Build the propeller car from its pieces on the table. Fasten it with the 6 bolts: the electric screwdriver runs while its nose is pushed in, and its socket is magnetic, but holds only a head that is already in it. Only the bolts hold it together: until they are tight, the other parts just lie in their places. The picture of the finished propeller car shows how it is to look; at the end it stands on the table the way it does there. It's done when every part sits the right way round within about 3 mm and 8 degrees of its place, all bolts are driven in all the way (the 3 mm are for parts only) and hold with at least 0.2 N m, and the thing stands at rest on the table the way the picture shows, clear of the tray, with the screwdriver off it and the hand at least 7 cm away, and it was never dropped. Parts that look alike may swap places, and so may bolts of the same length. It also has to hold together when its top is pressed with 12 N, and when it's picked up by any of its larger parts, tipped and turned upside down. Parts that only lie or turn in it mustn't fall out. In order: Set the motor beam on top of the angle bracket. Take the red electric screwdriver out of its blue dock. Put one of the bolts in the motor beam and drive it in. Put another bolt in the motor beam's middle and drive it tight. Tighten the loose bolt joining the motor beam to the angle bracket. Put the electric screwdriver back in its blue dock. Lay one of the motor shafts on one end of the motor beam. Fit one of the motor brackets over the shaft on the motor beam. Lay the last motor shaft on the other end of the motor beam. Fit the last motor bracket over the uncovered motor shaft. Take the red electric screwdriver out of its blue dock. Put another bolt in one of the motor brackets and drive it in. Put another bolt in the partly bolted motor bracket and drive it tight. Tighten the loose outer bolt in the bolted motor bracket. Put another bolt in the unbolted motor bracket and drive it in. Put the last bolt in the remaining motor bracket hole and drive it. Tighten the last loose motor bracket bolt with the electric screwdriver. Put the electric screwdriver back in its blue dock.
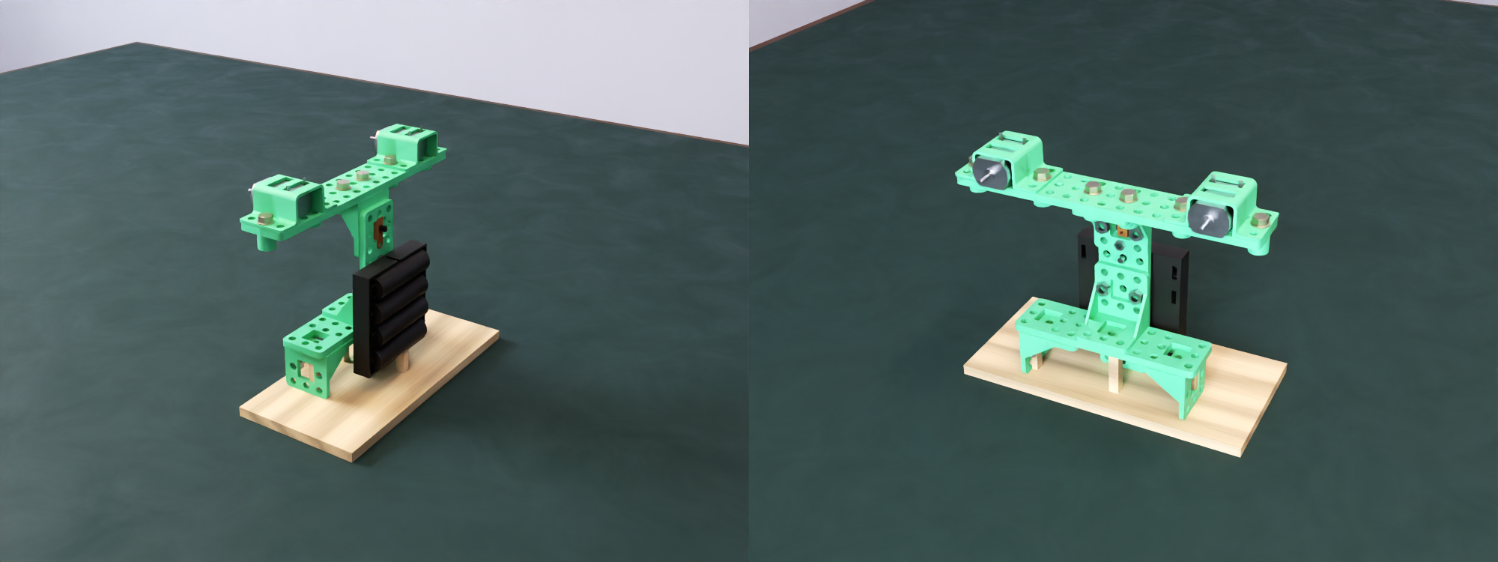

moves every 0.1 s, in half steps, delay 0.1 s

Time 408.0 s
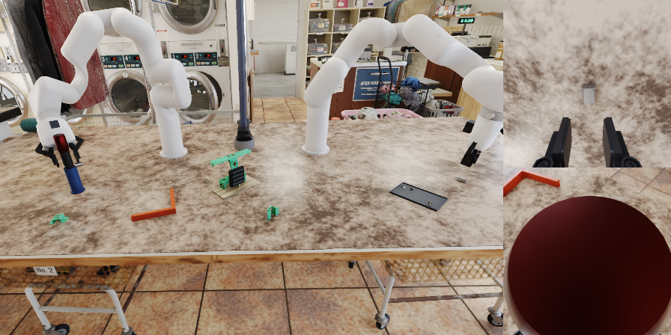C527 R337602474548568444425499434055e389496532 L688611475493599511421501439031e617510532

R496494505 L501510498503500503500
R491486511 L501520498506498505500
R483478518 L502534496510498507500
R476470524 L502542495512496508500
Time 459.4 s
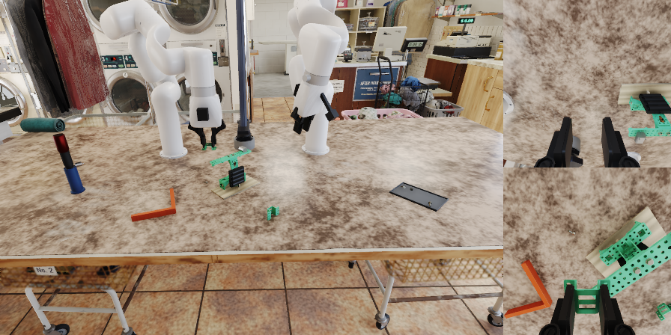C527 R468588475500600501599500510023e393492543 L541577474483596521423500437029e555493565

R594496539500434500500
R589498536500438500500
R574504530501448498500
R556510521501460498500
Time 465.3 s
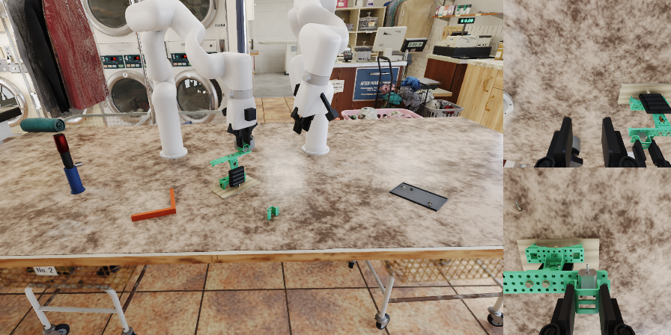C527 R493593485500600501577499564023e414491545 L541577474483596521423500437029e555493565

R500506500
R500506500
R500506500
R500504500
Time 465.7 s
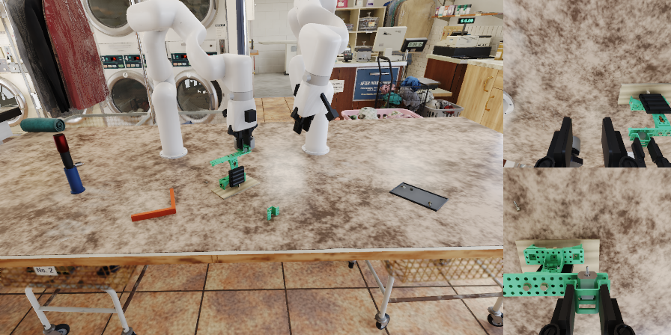C527 R493595485500600501577499564023e415491545 L541577474483596521423500437029e555493565

hold
R500502500
R500504500
R500506500
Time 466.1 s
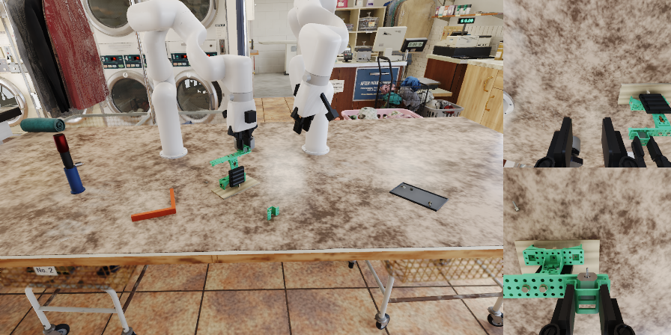C527 R493595485500600501577499564023e415491545 L541577474483596521423500437029e555493565

R500506500
R500506500
R500506500
R500506500
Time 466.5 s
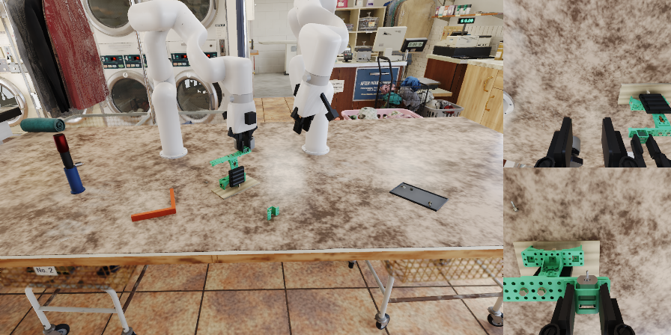C527 R493597485500600501577499564023e416492545 L541577474483596521423500437029e555493565

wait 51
R497504501
hold
R497502501
hold
hold
R497502501
hold
hold
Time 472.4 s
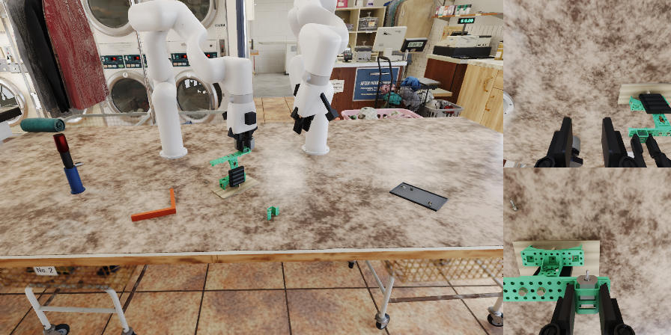C527 R492597485500600501577499564023e416492545 L541577474483596521423500437029e555493565

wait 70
R499502502502500501514
R499502502502500501510
R500502500500500500500
R501498498
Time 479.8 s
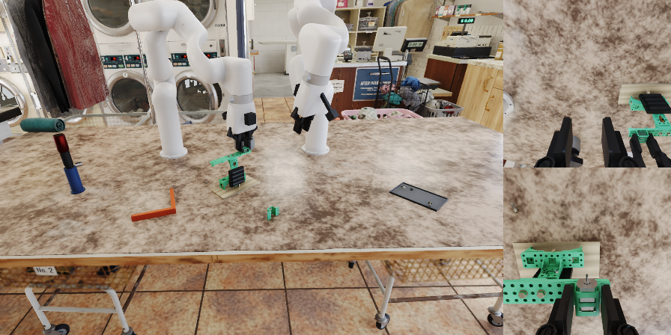C527 R492597486500600501577499564036e416492545 L541577474483596521423500437029e555493565

R500496500
R500490500
R496482500
R479476503500506500500
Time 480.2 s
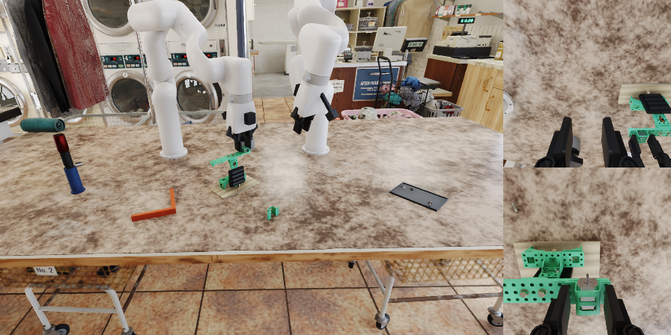C527 R492596486500600501577499564033e415491545 L541577474483596521423500437029e555493565

R454474510500512500500e433498498
R424480518500518500500
R406490523500524500500
R394496524501528503503
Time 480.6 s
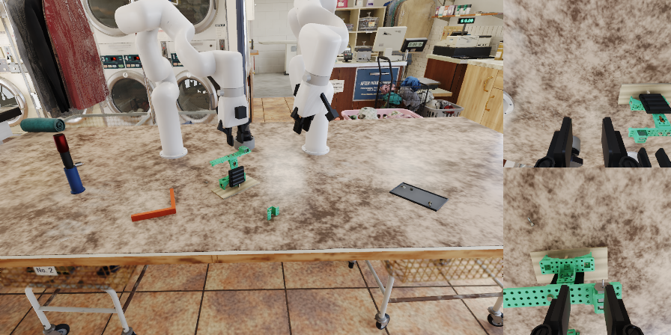C527 R480591488501600501583499556033e395492545 L541577474483596521423500437029e555493565

R395498527501528503503e385528526
R396498525499526502503
R392498525502528501496
R393496526502528501500
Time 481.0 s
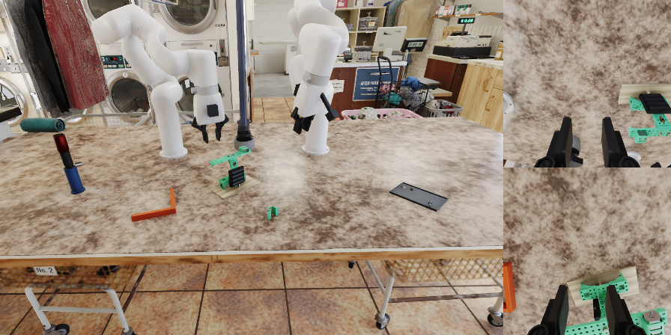C527 R461591492501600500591499540036e376497550 L541577474483596521423500437029e555493565

R391500523501528503500e420560578
R393504523501526503500
R390504524501528503500
R393504526501528503500e466578603
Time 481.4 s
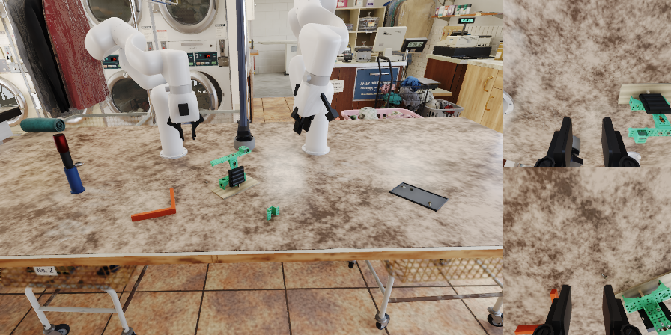C527 R435590498501600500598499519031e356514573 L541577474483596521423500437029e555493565

R393504526501526503500
R394506524501526503500e501578604
R395504522502528501500
R392506525502528501500e536568594
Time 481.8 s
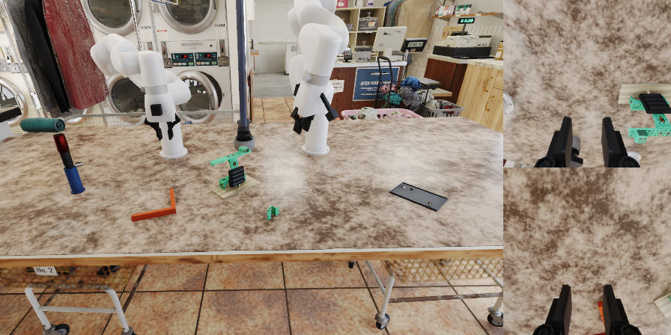C527 R412591503501600499600499499031e355532596 L541577474483596521423500437029e555493565

R391508527501526503500
R387512530501528503500e559556578
R388514528501528503500
R390514524502528501500e558526546
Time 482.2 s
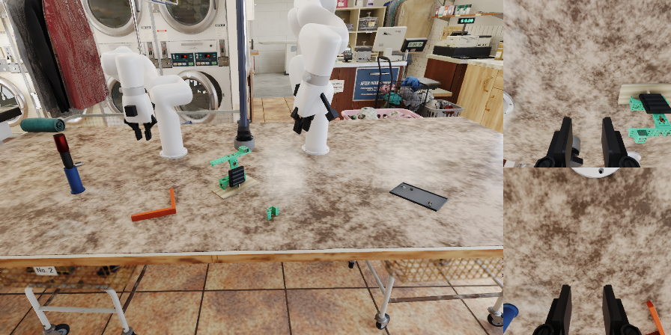C527 R389594508501600500598499478031e367545613 L541577474483596521423500437029e555493565

R394514524502526501500
R392514525501528503500e546506525
R393514528501528503500
R388516528502528501500e528494511
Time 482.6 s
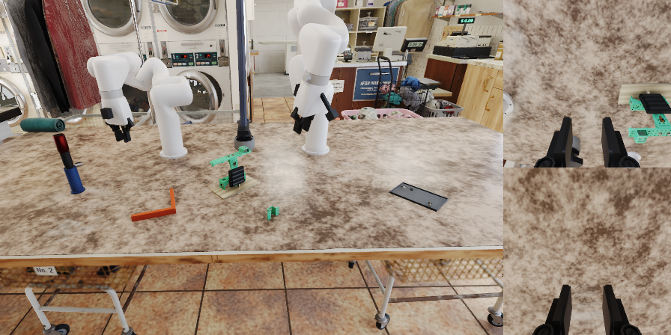C527 R370596513501600500592499462031e375547618 L541577474483596521423500437029e555493565

R389516526500526500500
R391518527499528502500e506490501
R390518529501528503500
R393522528501528503500e490490493
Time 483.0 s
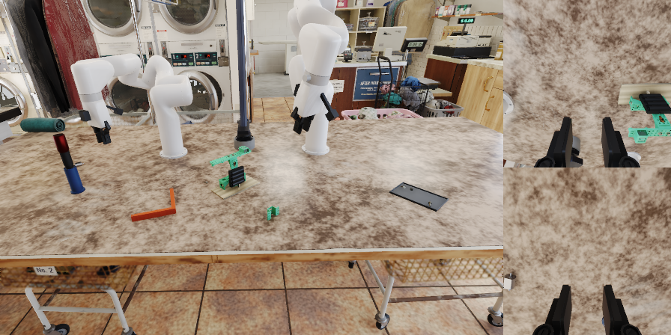C527 R344600519501600500581499442031e378545619 L541577474483596521423500437029e555493565

R391522527499528502500
R392524525500528500500e475494487
R395524522500526500500
R415528518502522501500
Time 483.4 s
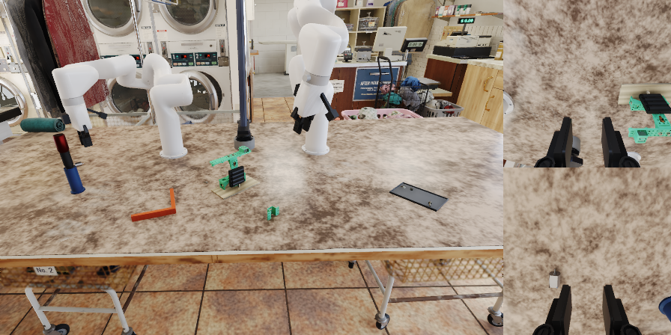C527 R321605524501600500568499426031e373543616 L541577474483596521423500437029e555493565

R439530514501516503500e480506491
R468526507
R488520503
R499508497
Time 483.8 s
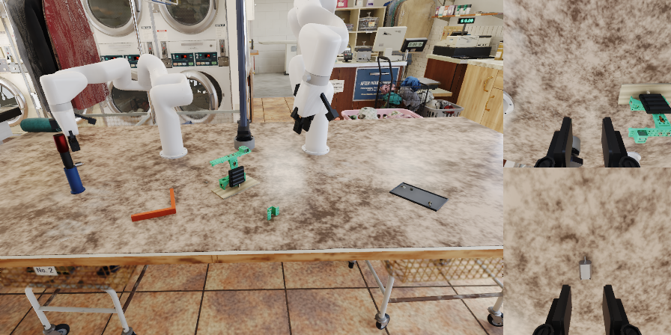C527 R311610527501600500560499420031e370544615 L541577474483596521423500437029e555493565

hold
hold
hold
hold
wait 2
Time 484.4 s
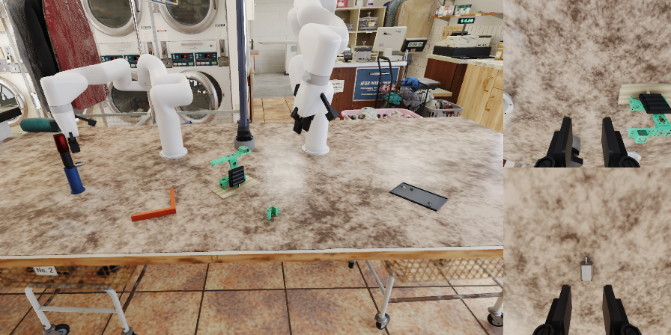C527 R310611527500600500561500421031e370544615 L541577474483596521423500437029e555493565

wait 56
R500502500
R498506499
R498516499
R498526499
R498538499500498500500
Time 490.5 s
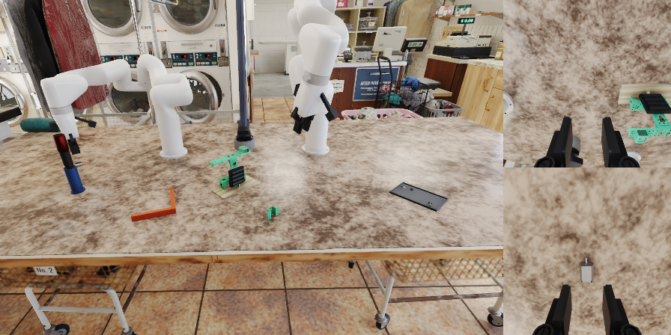C527 R310614527501600500561500420031e370545615 L541577474483596521423500437029e555493565

R496544498
R495544498500498500500e489520499
R495538498500498500500
R498534499
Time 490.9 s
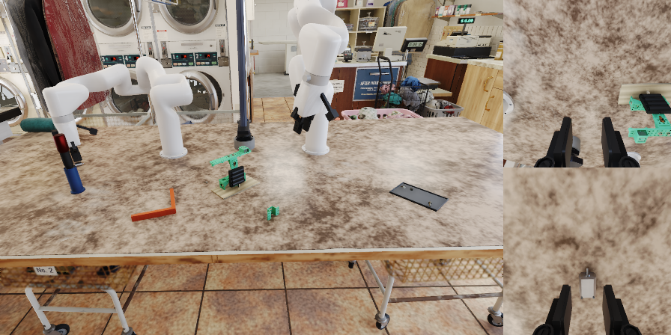C527 R309623526501600500562499422031e367548614 L541577474483596521423500437029e555493565

R500526500
R503520499
R501512498
R500506500
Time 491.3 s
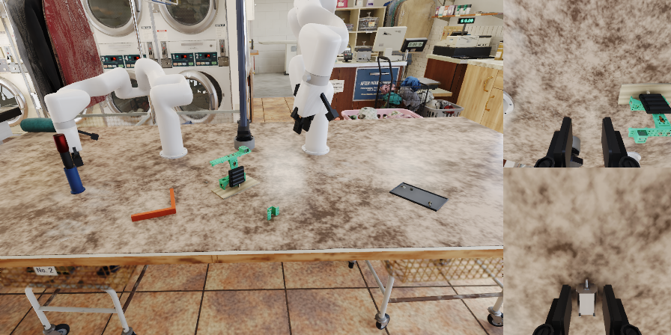C527 R309628526501600500562500422031e367549614 L541577474483596521423500437029e555493565

hold
hold
R500500500500500500469
hold
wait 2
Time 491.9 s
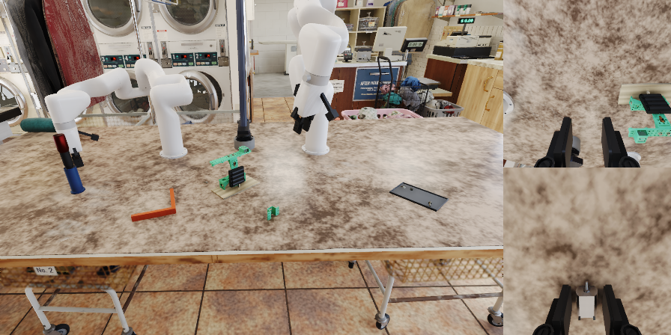C527 R309628526501600500562500422028e367550614 L541577474483596521423500437029e555493565

hold
hold
hold
hold
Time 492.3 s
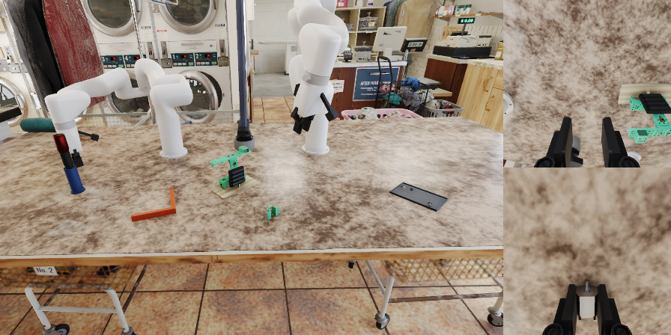C527 R309628526501600500562500422019e367550614 L541577474483596521423500437029e555493565

R500498500
R500492500
R500484500
R500476500
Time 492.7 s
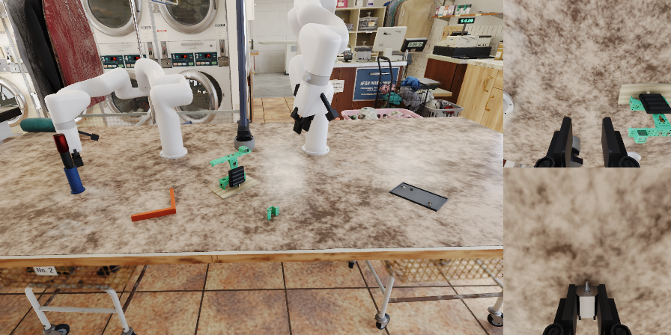C527 R309627526501600500562500422019e367549614 L541577474483596521423500437029e555493565

R500474500
R500478500
R499488502500500500500
R499494502e501506503
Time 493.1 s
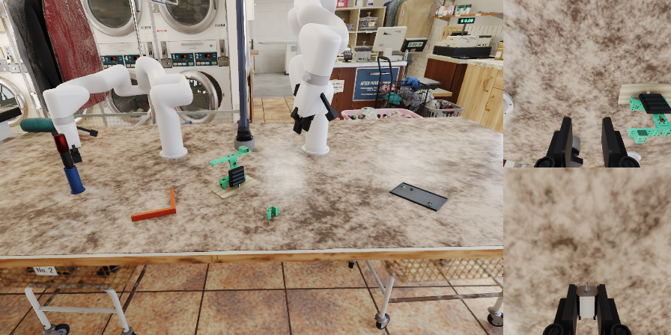C527 R309623526501600500562500422019e368547614 L541577474483596521423500437029e555493565

hold
hold
hold
hold
hold
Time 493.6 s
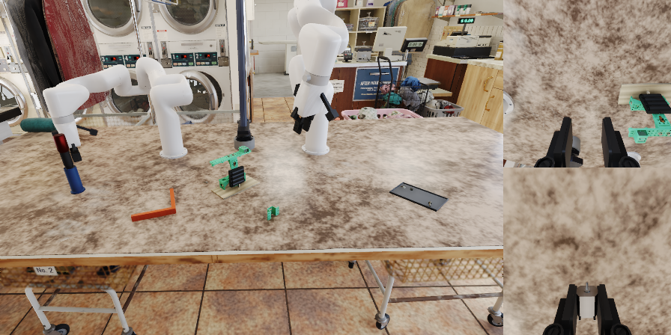C527 R309622526501600500562500422019e368548614 L541577474483596521423500437029e555493565

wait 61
R503498499 L499502497500500500507
R508486497500498500500 L493508490
R519476491500494500500 L485516480496500498500
R549476479500484500500 L475530462494500495500
R582480469500476500500e516496507 L464544448493500492500
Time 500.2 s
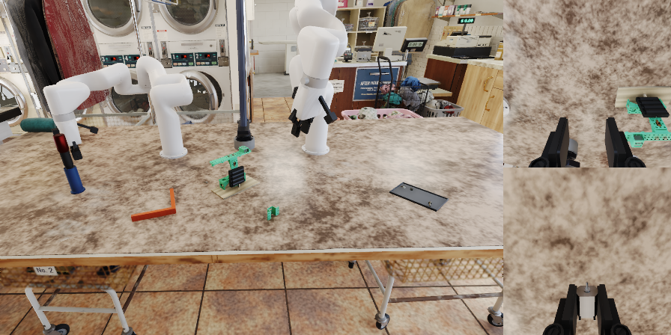C527 R312619525500600500565499424019e369547615 L539579471484597520423500437036e556493563

R597482465502474501500 L460554438491498491500
R595482465500474500500e509498504 L453558430488498492500
R599480462500472500500 L449560428488498492500
R599478462501472498500e496498498 L447560428486498492500
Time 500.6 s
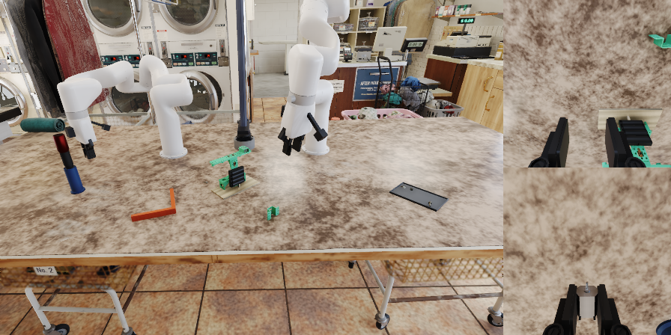C527 R335614516500600500580500440019e372545616 L529593456490599513424501436036e568492541

R596480463501472498500 L445558428486500492500
R596484463501472498500e481500489 L443560428486500492500
R595482465500472500500 L451558429487498490500
R597480465500472500500e466496478 L455556435488498492500
